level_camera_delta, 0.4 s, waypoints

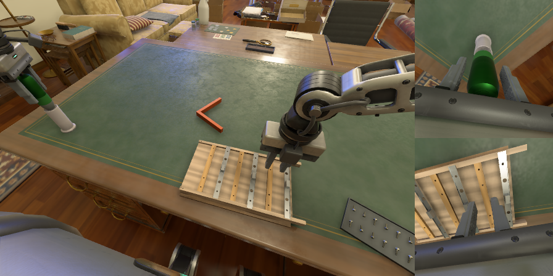R 171 372 225, 0 100 1, 96 1 -28, 25. L -512 307 434, 0 100 0, 22 0 -97, 58. Base. Head 17 50. Camera 463, 0 77 64, 100 0 0

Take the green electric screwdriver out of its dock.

L499510501500500500500 B500500500 E500500
